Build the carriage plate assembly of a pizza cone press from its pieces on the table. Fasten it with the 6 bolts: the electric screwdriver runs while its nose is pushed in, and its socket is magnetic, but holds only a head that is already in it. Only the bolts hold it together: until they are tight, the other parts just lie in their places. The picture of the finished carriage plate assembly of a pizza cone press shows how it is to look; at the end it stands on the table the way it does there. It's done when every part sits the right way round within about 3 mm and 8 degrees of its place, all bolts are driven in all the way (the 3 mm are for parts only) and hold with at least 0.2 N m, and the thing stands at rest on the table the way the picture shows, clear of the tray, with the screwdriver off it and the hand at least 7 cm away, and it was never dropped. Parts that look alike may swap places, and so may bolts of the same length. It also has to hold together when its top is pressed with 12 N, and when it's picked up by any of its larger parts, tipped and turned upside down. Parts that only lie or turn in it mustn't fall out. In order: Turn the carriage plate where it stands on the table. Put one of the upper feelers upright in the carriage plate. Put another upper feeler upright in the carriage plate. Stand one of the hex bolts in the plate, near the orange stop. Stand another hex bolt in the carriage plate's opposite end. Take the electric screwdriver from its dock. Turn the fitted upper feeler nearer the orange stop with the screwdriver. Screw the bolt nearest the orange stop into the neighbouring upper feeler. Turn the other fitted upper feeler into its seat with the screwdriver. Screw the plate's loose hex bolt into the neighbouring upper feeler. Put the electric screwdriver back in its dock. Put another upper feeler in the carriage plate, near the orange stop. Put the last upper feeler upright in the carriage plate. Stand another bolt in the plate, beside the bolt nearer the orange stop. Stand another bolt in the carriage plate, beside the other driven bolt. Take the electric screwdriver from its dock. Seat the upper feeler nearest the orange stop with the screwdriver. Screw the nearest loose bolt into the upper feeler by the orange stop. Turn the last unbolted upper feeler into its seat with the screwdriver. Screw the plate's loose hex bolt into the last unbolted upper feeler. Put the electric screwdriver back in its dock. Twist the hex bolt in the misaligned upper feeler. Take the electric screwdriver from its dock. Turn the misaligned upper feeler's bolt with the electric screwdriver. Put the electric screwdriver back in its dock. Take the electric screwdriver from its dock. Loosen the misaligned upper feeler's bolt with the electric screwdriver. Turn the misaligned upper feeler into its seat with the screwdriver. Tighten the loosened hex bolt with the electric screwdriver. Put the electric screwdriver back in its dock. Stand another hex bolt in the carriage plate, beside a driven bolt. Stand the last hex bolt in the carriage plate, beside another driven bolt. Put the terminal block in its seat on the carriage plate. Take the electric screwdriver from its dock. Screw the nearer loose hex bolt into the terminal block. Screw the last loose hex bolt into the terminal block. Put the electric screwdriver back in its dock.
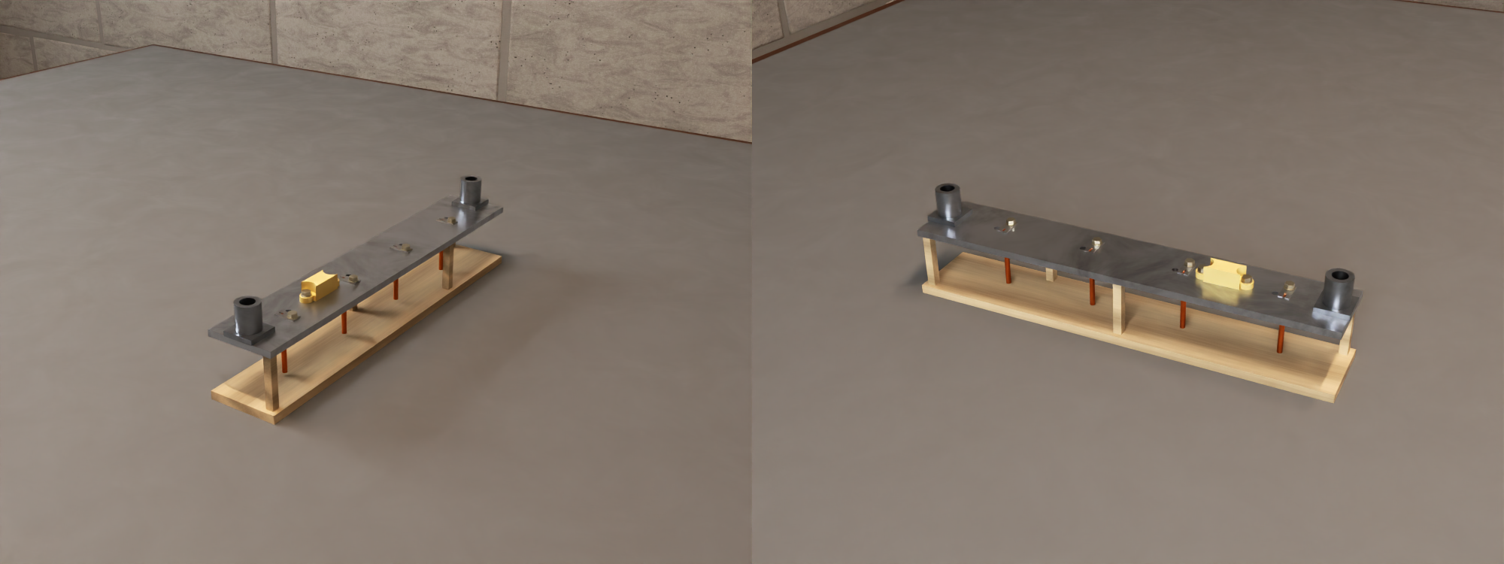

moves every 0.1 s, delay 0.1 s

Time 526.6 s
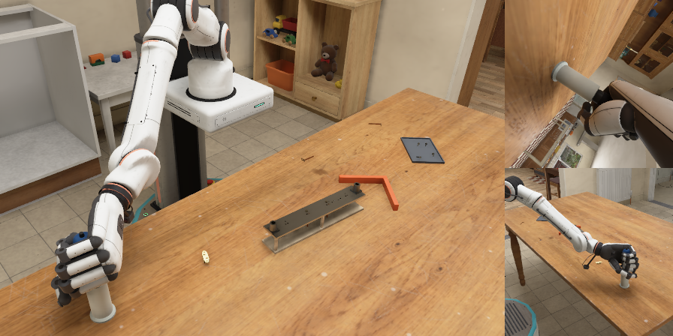C534 R411651379420519443560513421000t549591645i529559591m508555592r486551585l468549581e454569526

Rt498481518i500493537m500500519r500501505l501501501
Rt491447533i501520574m499521559r499504541l503496517
R499499501t481413528i502574579m498568579r497537576l498518557
Rt480427513i502595548m498581560r496582576l492569568
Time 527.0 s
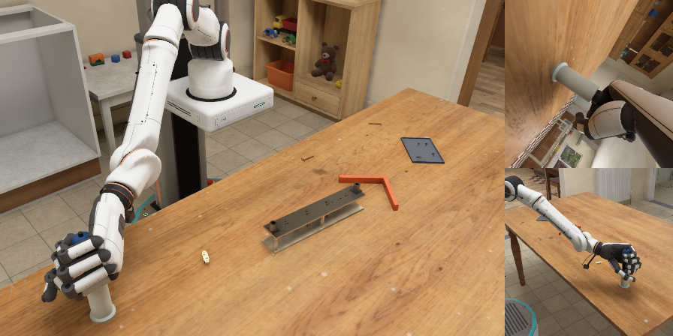C534 R411651379420519443559513421000t546555673i529560652m507561637r486549613l470545594e454569526

Rt484454499i500568508m499570523r497594541l490594543
Rt488475495i499527496l492573507
Ri499508498m500516499l500532492
Rr500507499l501513493
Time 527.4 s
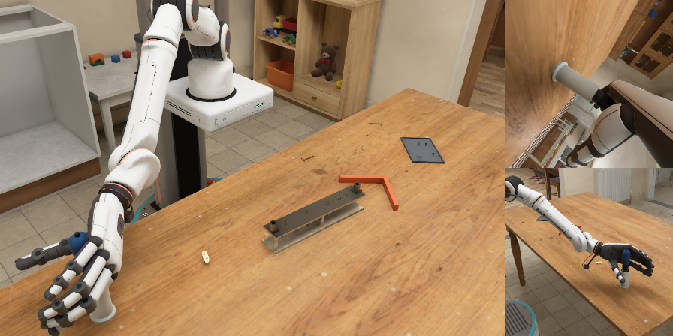C534 R411651379420519443560514421130t526493678i530646677m506643678r482643674l459634652e454569526

R501498502
R504498505m500501500l499507496
R508498509
R514496515
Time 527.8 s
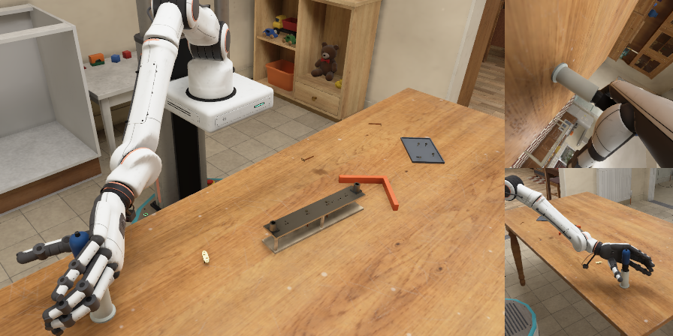C534 R412651380420520443560514421136t521485675i529649677m506649678r482650673l461642648e454569526

R519494520
R522494522
R523495522500501500500
R523495522
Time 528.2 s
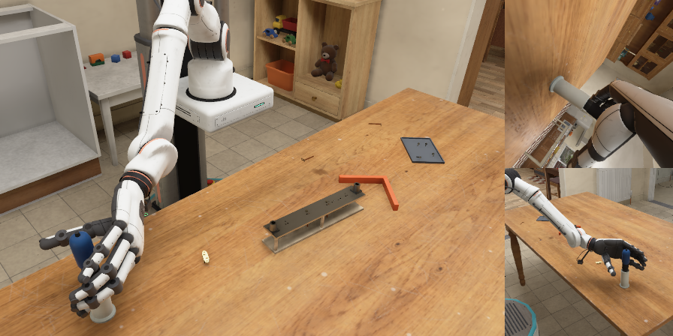C534 R421649389420519443560513421136t521485675i529649677m506649678r482650673l461643648e457562530

R522495523
R521494522
R519494520
R515495514
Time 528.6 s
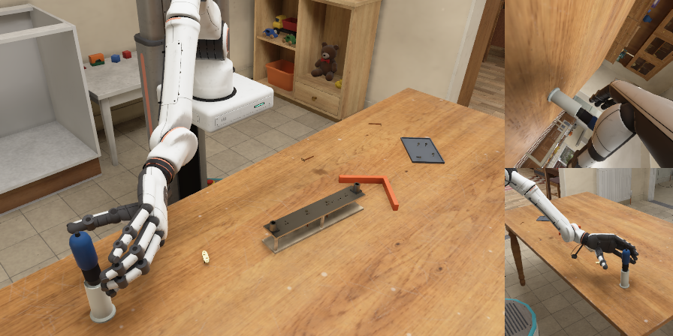C534 R430648397420519443560513421136t521485675i529649677m506649678r482650673l461643648e462554535

R509496509
hold
hold
hold
